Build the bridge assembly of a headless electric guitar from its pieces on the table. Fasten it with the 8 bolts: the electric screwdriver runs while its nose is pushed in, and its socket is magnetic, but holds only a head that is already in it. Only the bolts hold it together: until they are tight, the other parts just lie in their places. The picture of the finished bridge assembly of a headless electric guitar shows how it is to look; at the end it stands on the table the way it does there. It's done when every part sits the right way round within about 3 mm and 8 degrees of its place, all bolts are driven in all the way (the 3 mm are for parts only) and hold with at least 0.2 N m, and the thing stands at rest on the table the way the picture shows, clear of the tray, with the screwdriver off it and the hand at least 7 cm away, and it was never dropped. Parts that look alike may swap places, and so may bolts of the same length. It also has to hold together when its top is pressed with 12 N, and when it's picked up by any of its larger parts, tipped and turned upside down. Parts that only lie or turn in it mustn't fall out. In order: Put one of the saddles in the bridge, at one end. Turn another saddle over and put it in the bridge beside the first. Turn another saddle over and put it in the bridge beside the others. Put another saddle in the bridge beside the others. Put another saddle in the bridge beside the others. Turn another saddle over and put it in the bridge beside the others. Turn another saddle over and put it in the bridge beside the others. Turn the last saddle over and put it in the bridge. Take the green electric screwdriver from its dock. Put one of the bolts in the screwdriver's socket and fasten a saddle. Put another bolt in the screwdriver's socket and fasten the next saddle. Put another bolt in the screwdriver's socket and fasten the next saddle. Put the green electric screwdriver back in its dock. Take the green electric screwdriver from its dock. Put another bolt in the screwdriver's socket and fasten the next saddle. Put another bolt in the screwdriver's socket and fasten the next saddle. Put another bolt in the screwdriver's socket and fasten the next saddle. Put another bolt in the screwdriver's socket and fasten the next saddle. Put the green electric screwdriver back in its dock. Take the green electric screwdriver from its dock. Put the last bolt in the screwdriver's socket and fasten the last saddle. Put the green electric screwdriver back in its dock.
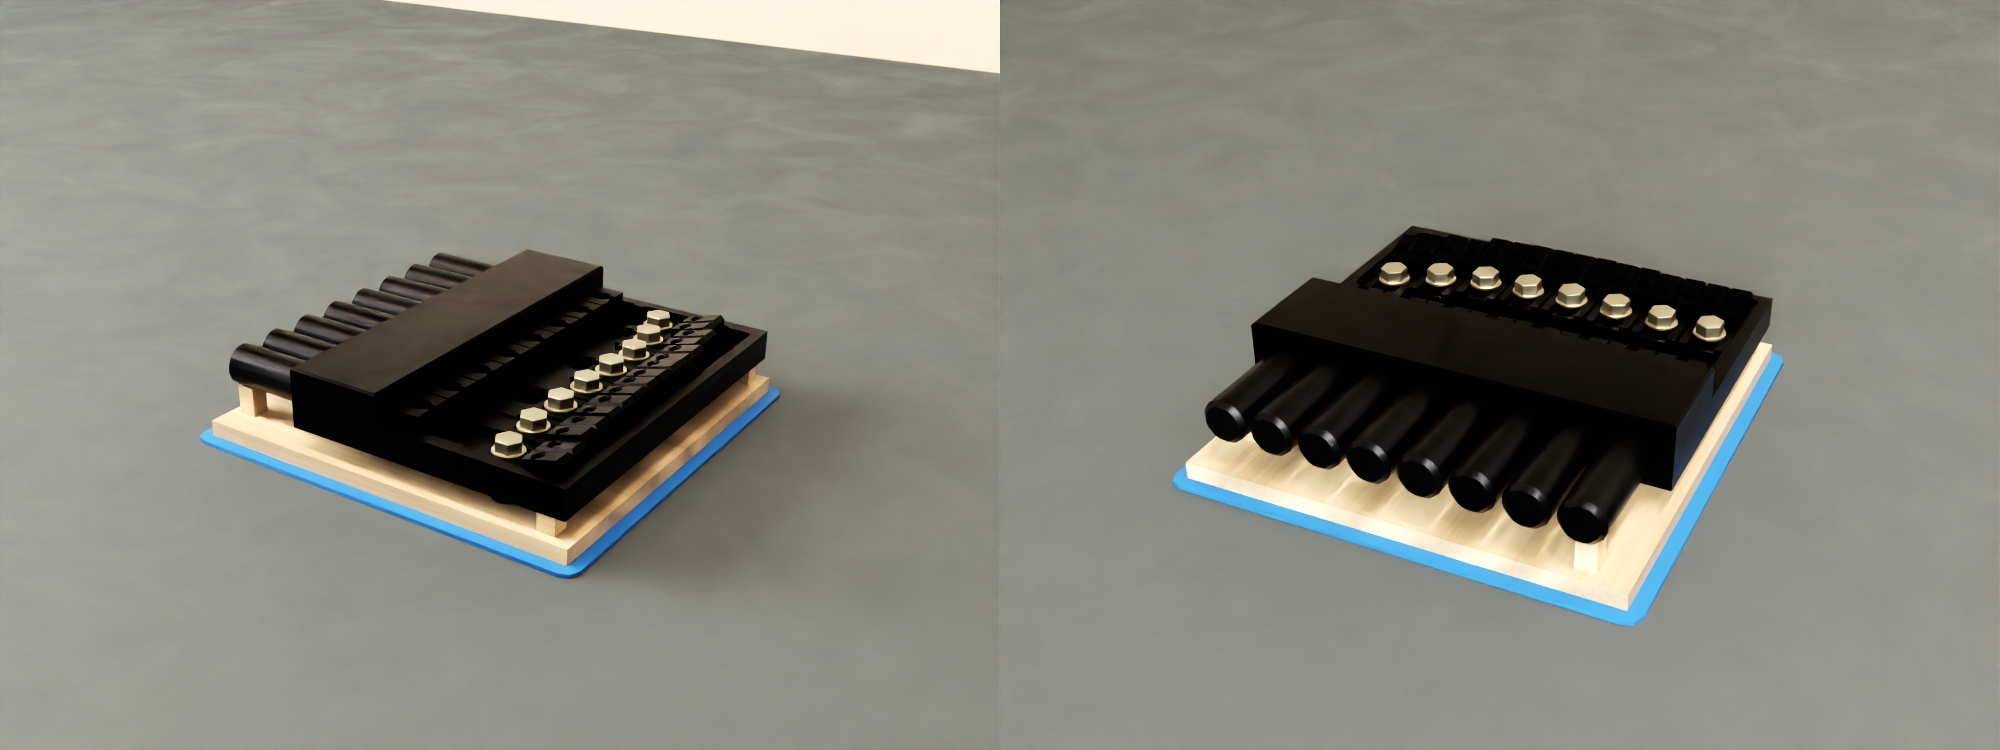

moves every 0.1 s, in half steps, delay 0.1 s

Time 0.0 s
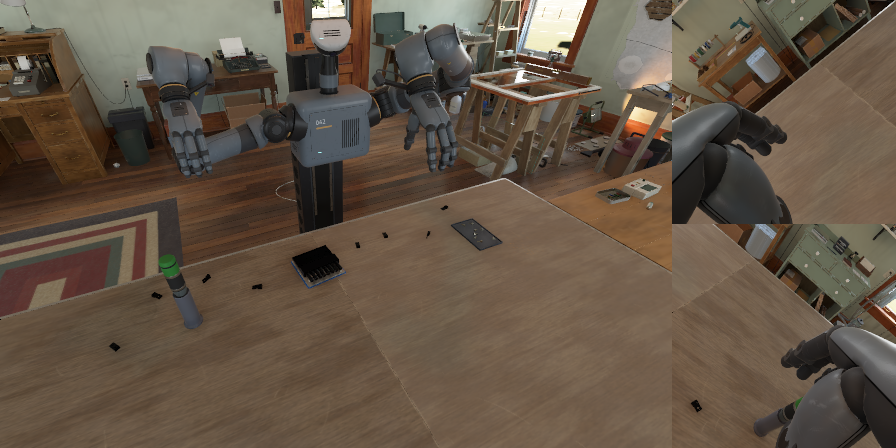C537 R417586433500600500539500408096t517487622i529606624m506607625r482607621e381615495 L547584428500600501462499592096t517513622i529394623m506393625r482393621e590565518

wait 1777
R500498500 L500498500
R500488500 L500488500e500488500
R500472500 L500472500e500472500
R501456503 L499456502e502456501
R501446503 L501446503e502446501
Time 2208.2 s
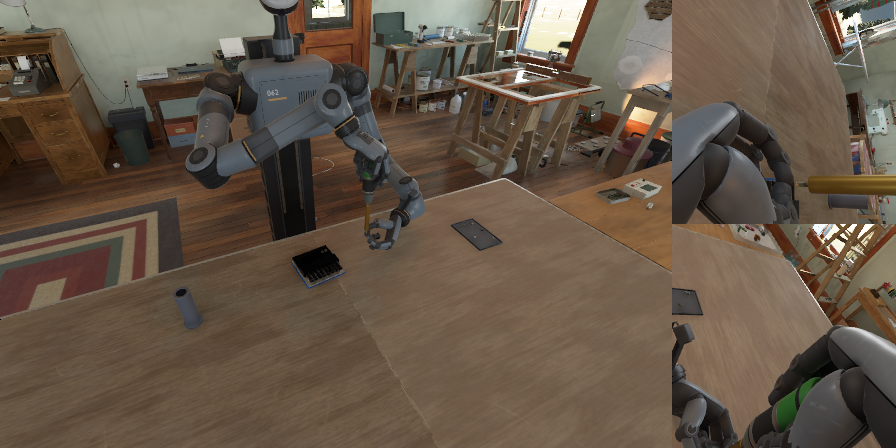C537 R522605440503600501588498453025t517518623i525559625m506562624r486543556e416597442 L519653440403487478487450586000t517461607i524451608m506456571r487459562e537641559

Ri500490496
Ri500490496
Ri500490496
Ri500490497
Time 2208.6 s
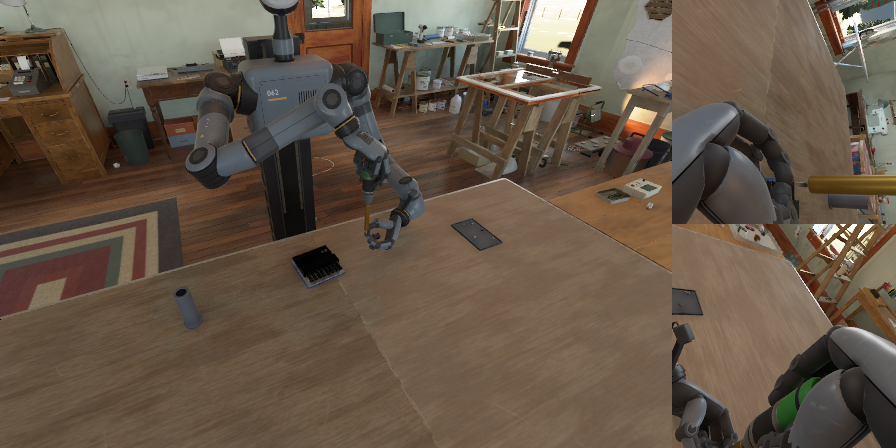C537 R522605440503600501588498453025t517518623i525559625m506562624r486543556e416597442 L519653440403487478487450586000t517461607i524451608m506456571r487459562e537641559

Ri500490497
Ri500490497
Ri500490496
Ri500490496
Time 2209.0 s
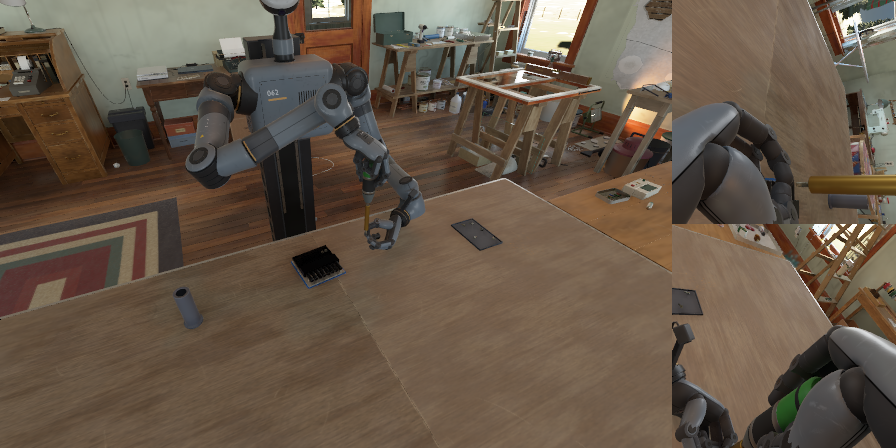C537 R522605440503600501588498453025t517518623i525559625m506562624r486543556e416597442 L519653440403487478487450586000t517461607i524451608m506456571r487459562e537641559

Ri500490496
Ri500490497
Ri500490497
Ri500490497
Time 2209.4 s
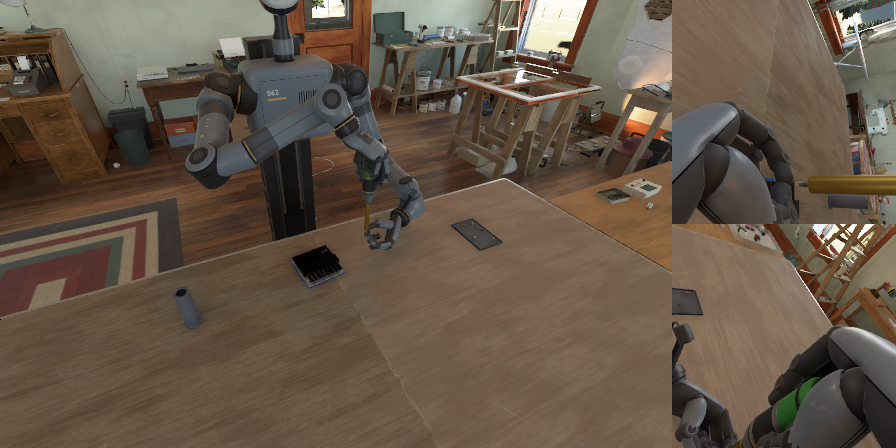C537 R522605440503600501588498453025t517518623i525559625m506562624r486543556e416597442 L519653440403487478487450586000t517461607i524451608m506456571r487459562e537641559

Ri500490496
Ri500490496
Ri500490496
Ri500490497
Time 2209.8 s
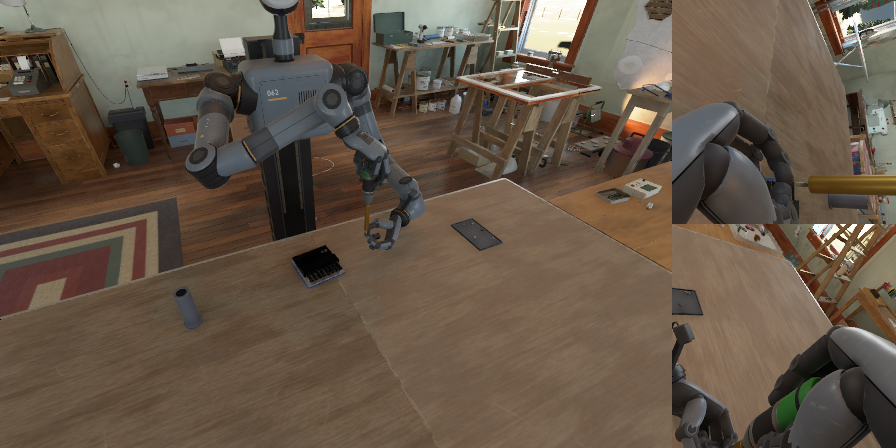C537 R522605440503600501588498453025t517518623i525559625m506562624r486543556e416597442 L519653440403487478487450586000t517461607i524451608m506456571r487459562e537641559

Ri500490497
Ri500490497
Ri500490496
Ri500490496
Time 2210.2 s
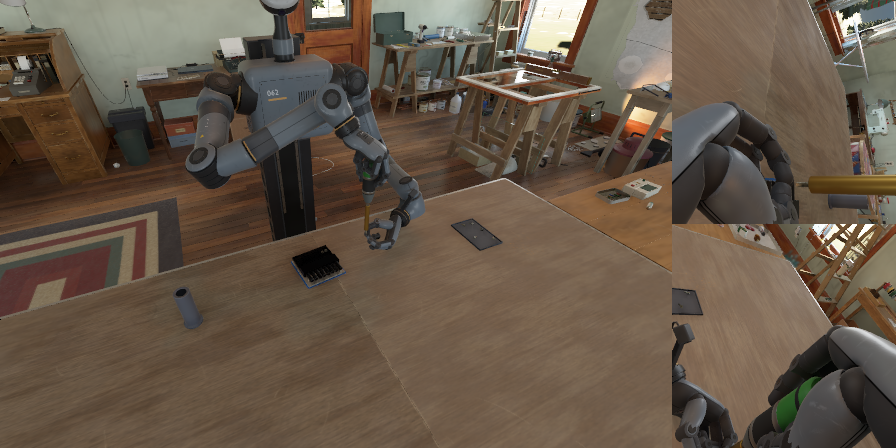C537 R522605440503600501588498453025t517518623i525559625m506562624r486543556e416597442 L519653440403487478487450586000t517461607i524451608m506456571r487459562e537641559

Ri500490496
Ri500490497
Ri500490497
Ri500490497
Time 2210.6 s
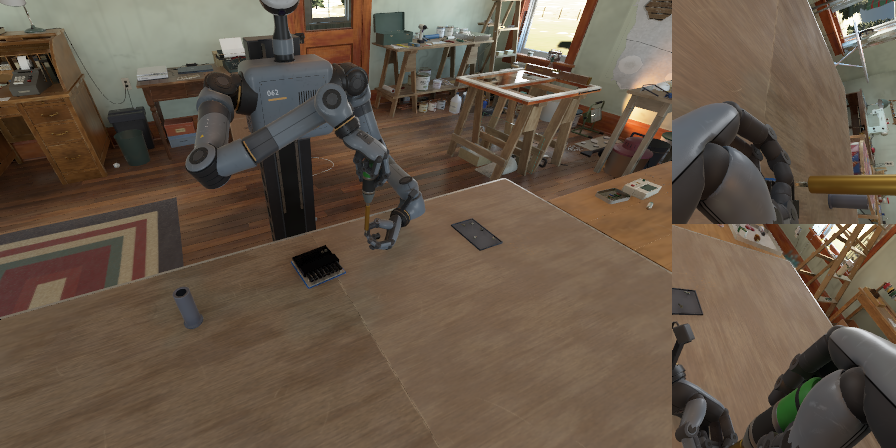C537 R522605440503600501588498453025t517518623i525559625m506562624r486543556e416597442 L519653440403487478487450586000t517461607i524451608m506456571r487459562e537641559

Ri500490496
Ri500490496
Ri500490496
Ri500490497 L502500501
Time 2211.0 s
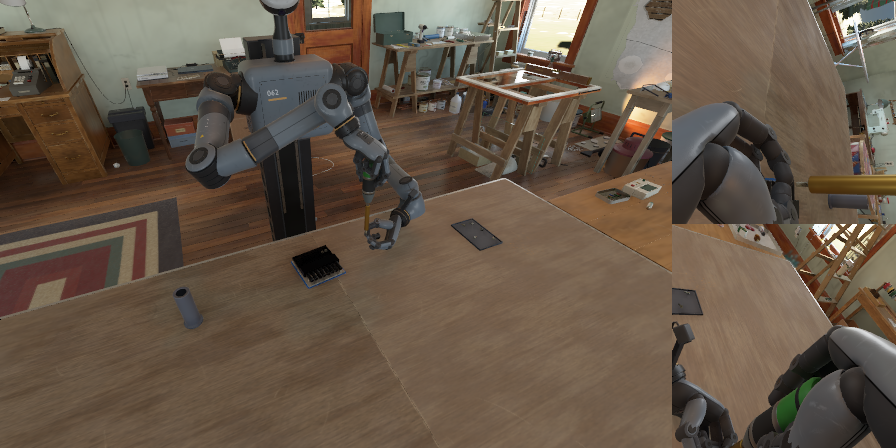C537 R522605440503600501588498453025t517518623i525559625m506562624r486543556e416597442 L519653440403487478487450586000t517461607i524451608m506456571r487459562e537641559

Ri500490497 L507502503t500501500i500498501m500500501r500500501
Ri500490497 L515504506t500504500i501492501m500500503r500500503
Ri500490496 L529506508t500507500i501489500m500500504r500501504
R497500501i500490496 L542508510i501491500
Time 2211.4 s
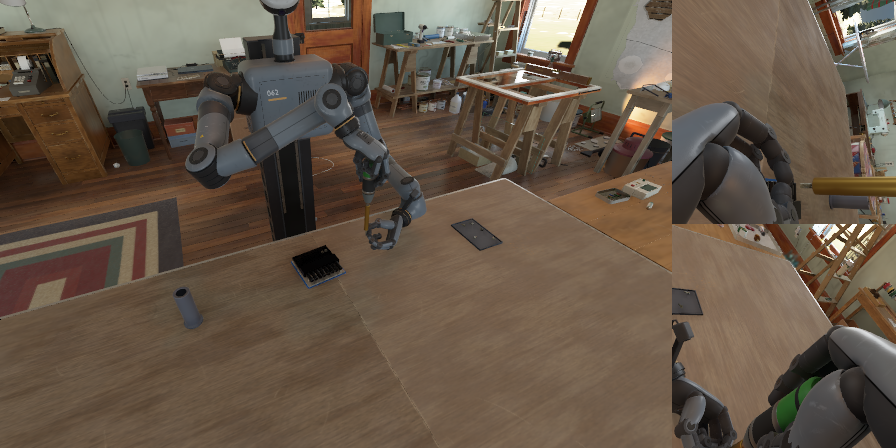C537 R522605440503600501588498453025t517518623i525559625m506562624r486543556e416597442 L521654440403487478487450586000t517463607i524448609m506456572r487459564e537641559

R484506502500492500500i500490496 L553510513
R468514503500484500500i500490497 L559510515501500498500
R447524505500476500500i500490497 L552506516502498490500
R435530508500470500500i500490497 L542504514504496482500
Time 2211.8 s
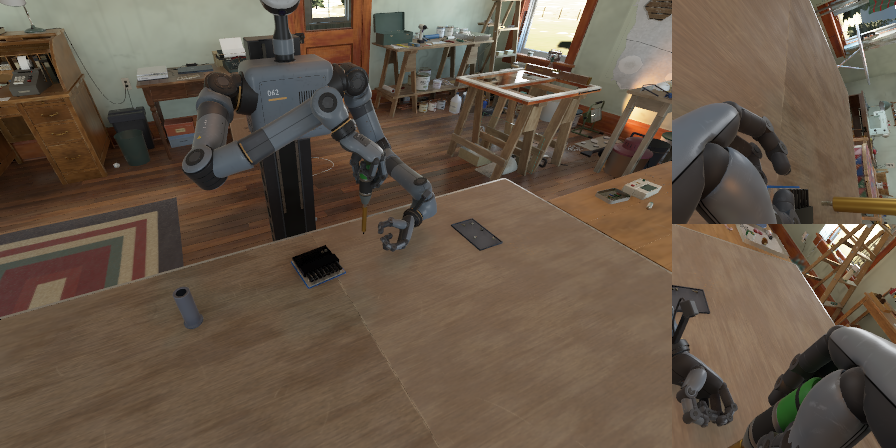C537 R519607440503600501591498458025t517518623i525559625m506562624r486543556e412599443 L532656443403488478486450586004t517468607i525439609m506456575r487460566e541640559

R430532510500468500500i500490496 L547504517507494475500
R430530510502468501500i500490496 L559506520509492469500
R431532509502466501500i500490496 L566506523509492465500
R432534509502466501500i500490497 L567508521510492463500
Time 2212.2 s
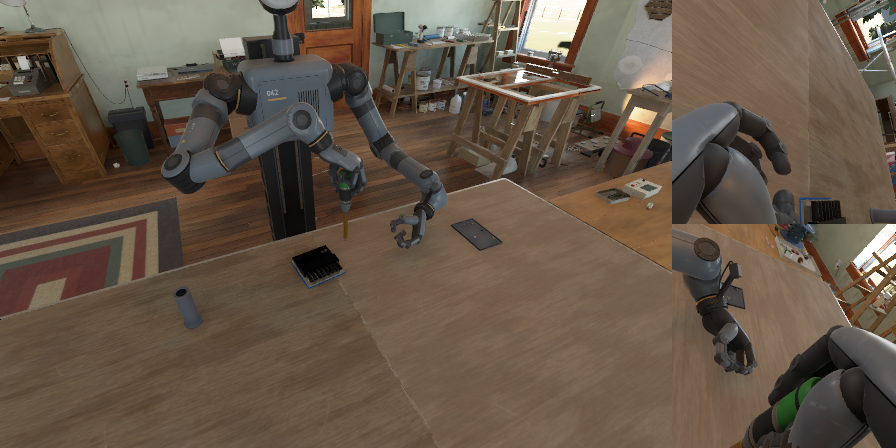C537 R505614443503600502598497480025t517518623i525559625m506562624r486543556e396603447 L542658446404506473474450583005t517469607i525439609m506456575r487460567e546637563

R432534511500468500500i500490497 L564508519512492464500
R433530512500468500500i500490497 L561508520511492465500
R444524508501472503500i500490496 L561506520513492466500
R460520506501480503500i500490496 L561508520514492464500
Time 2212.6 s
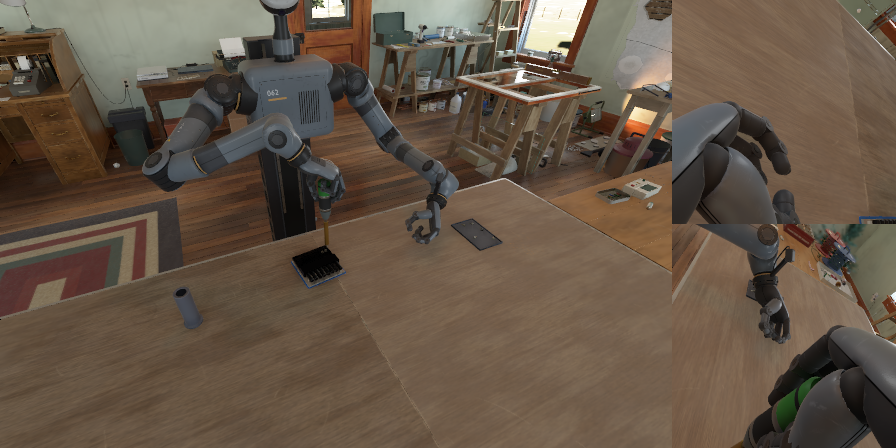C537 R490622445503600503600497504025t517518623i525559625m506562624r486543556e380604453 L556660450411533469456453577005t517469607i525439609m506456575r487460567e552632568

R479520504502490501500i500490496 L564510519514492464500
R493520501500496500500i500490497m500482491 L562510519514492464500
R498516499i500490497 L562508519514492464500
R500510500i500490497 L561506520515492465500
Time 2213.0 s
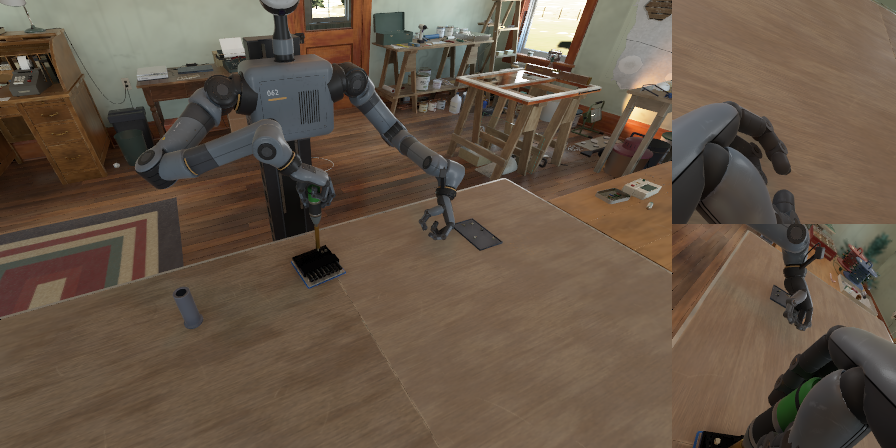C537 R484627446502600504599497514025t517518623i525559625m506562624r486543556e375605456 L570663454425558469440459569005t517469607i525439609m506456575r487460567e557628571

Ri500490496 L561506520515490465500
Ri500490496 L560508518515492467500
Ri500490496 L560510518516492468500
L561510516517492466500
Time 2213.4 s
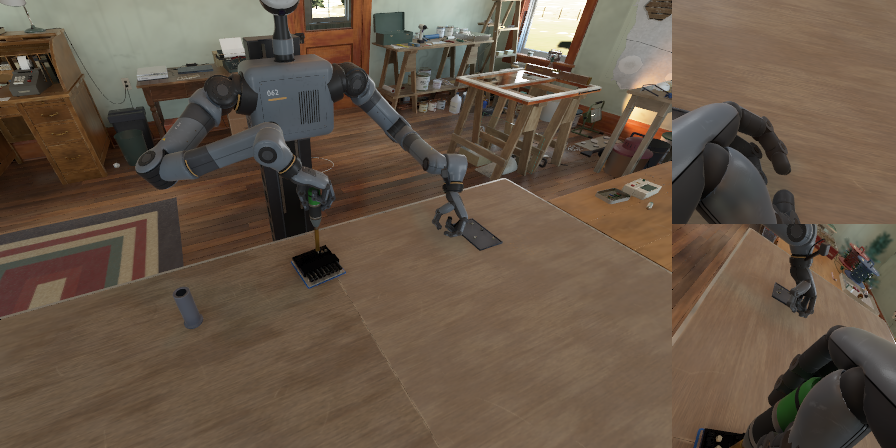C537 R484628446502600503599497514025t517518623i525559625m506562624r486543556e375605456 L583666458444578473427469561005t517469607i525439609m506456575r487460567e561624572

Ri500490497 L560512518519492467500
R500498500i500490497 L559512520519492467500
L560510518519492467500
Ri500490496 L560510518519490467500
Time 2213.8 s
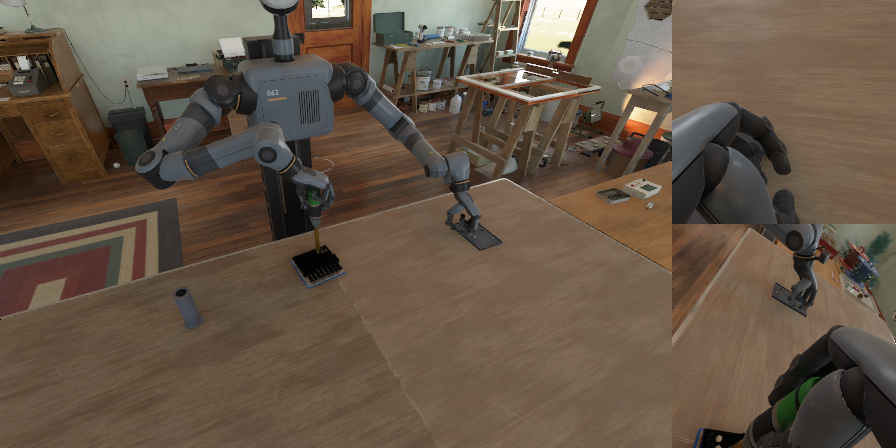C537 R485628446502600503599497514025t517518623i525559625m506562624r486543556e375605456 L597669462466592482417480553005t517469607i525439609m506456575r487460567e564622571

Ri500490496 L561510516519492467500
Ri500490496 L556512516518492469500e514492484
Ri500490497 L548510515516494474500
Ri500490497 L537508510513494482500
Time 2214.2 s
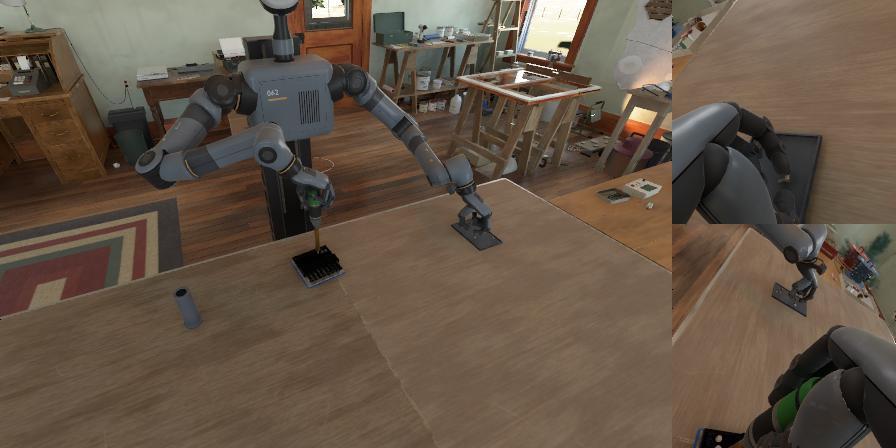C537 R485628446502600503599497514025t517518623i525559625m506562624r486543556e375605456 L610672466490599494411494546005t517469607i525439609m506456575r487460567e566620567

L520504504507496490500
Ri500490496
Ri500490496
Ri500490496
